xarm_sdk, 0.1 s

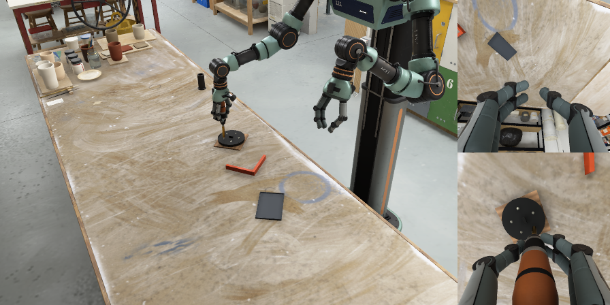R 557 -287 138, 0 0 -100, 91 42 0, 22, tips 0 -21 146, 12 18 146, -12 19 146. L 501 360 406, 36 10 -93, -18 98 4, 17, tips 0 18 146, 12 -16 146, -12 -16 146. Base. Camera 1248 1256 1108, -34 -75 -57, -89 45 -6
right.set_servo_cartesian([556.7, -286.7, 138.2, 179.7, 0.1, 114.6])
right.set_gripper_position(148)
right.move_thumb(0.0, -20.5, 145.7)
right.move_index(11.5, 18.4, 145.9)
right.move_middle(-11.5, 18.6, 146.4)
left.set_servo_cartesian([500.6, 360.0, 406.1, 177.6, 21.6, -170.3])
left.set_gripper_position(115)
left.move_thumb(0.0, 18.1, 145.9)
left.move_index(11.5, -16.0, 146.2)
left.move_middle(-11.5, -16.1, 146.4)
base.move(0.0, 0.0, 0.0)

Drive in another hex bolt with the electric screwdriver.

right.set_servo_cartesian([557.0, -286.3, 135.1, 179.7, 0.1, 114.6])
right.set_gripper_position(49)
right.move_thumb(0.0, 5.5, 134.5)
right.move_index(11.5, -0.2, 138.3)
right.move_middle(-11.5, -3.3, 136.7)
left.set_servo_cartesian([500.4, 359.9, 406.2, 177.6, 21.6, -170.3])
left.move_thumb(0.0, 17.8, 145.8)
left.move_index(11.5, -15.2, 146.1)
left.move_middle(-11.5, -16.2, 146.3)
